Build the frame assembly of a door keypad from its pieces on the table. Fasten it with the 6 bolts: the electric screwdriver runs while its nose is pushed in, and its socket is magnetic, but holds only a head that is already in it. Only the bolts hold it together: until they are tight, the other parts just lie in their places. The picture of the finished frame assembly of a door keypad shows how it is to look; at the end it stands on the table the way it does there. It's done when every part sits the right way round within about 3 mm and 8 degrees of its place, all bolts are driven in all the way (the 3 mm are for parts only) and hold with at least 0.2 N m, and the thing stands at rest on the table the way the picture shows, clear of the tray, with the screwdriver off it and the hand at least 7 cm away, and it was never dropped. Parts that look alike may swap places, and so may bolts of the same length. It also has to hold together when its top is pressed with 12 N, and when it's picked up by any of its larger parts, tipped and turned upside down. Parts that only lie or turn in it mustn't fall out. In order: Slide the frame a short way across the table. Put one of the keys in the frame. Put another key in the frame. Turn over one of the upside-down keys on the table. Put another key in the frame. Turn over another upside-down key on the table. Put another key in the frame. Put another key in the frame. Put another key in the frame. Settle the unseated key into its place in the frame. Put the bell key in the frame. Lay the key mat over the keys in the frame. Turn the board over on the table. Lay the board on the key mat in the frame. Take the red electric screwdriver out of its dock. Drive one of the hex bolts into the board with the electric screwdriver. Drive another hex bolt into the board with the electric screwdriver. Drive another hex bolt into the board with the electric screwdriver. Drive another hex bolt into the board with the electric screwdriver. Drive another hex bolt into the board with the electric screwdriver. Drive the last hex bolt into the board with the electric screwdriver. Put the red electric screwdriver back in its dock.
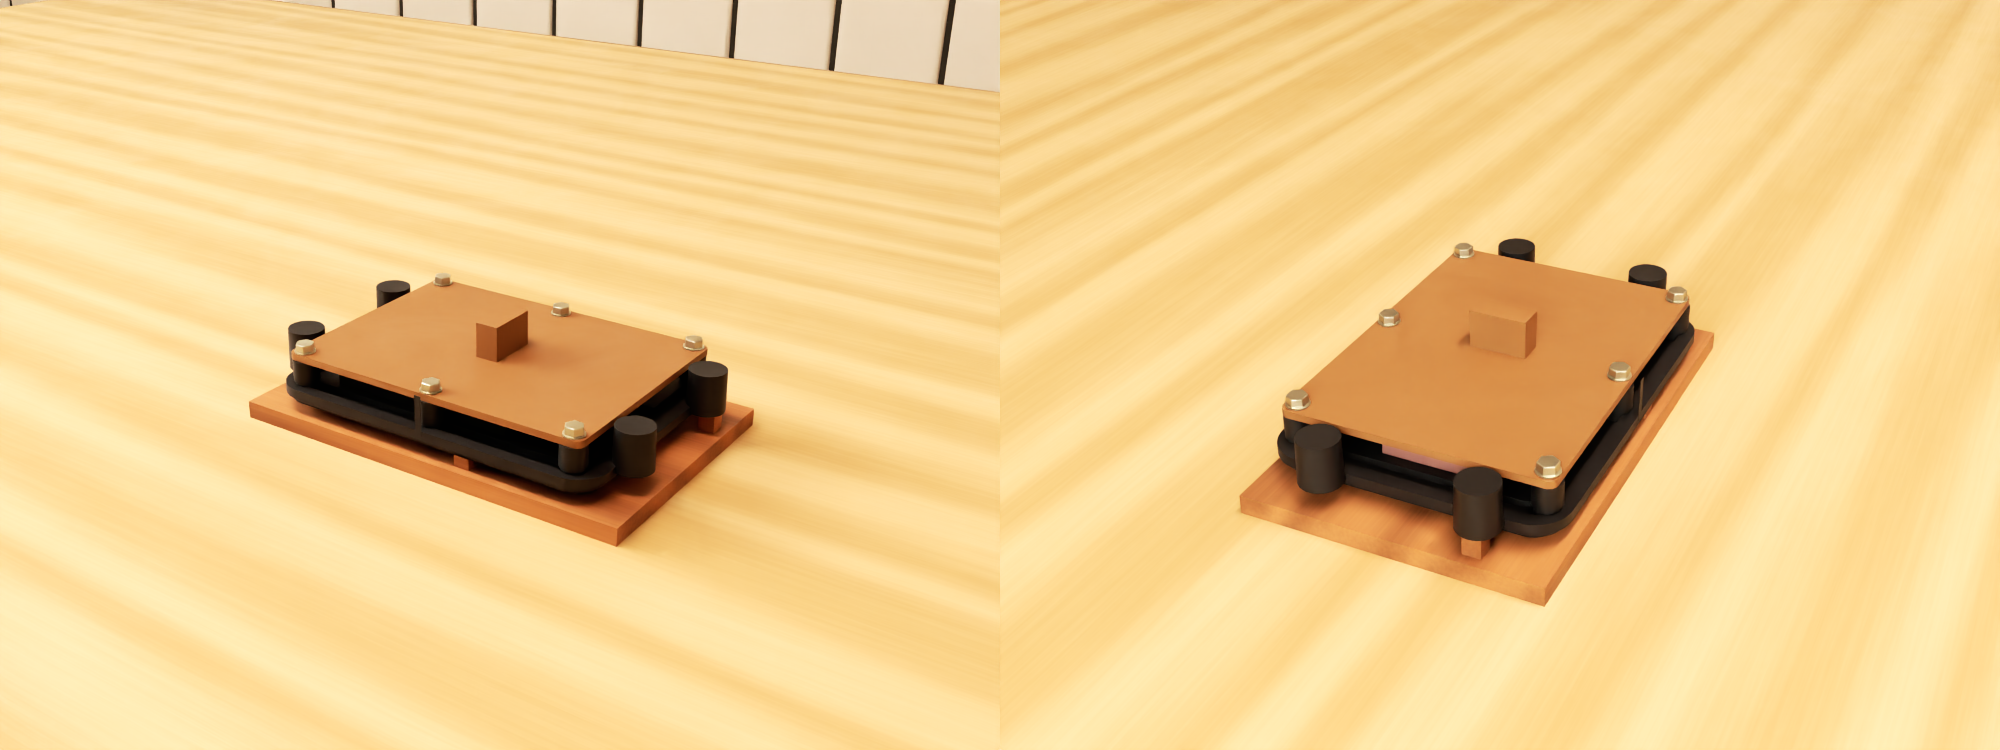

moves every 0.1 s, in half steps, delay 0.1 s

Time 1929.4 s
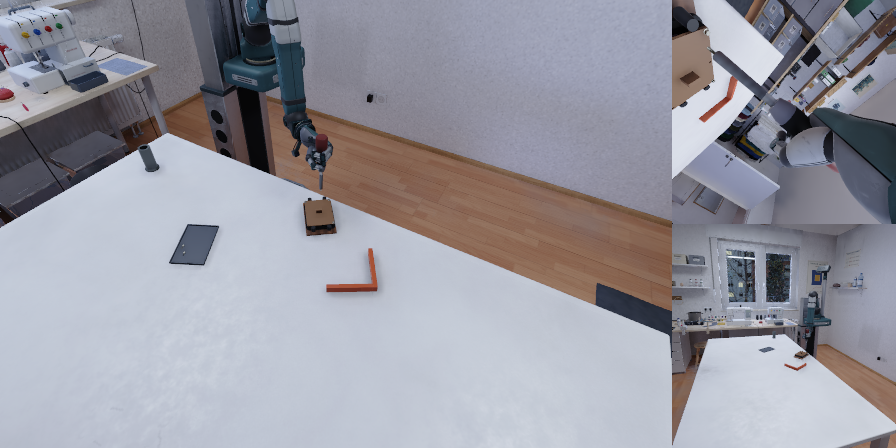C545 R490645453476501403597493476000t535565602i520540564m505540564e465557532

R495500493
R486502477500504500500
R475504464502506499500
R468506458502508499500
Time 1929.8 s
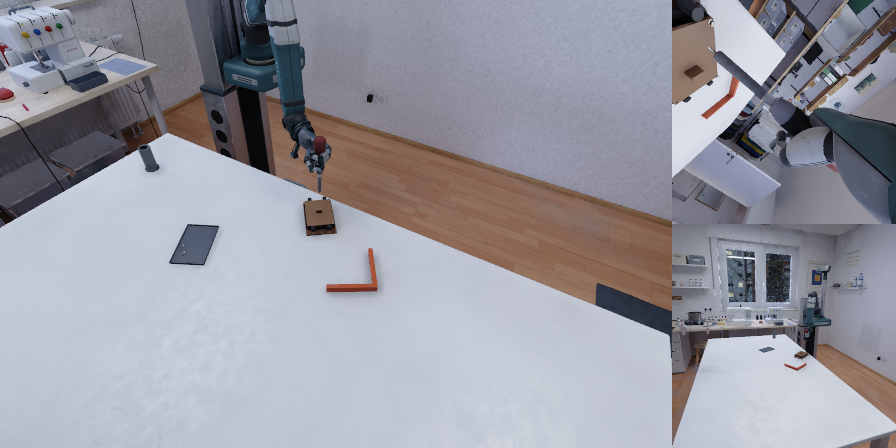C545 R487645449474501403596493474000t535565602i520540564m505540563e464557531

R466504457500508500500
R466504457500508500500
R469506460502508499500
R476508468502506499500
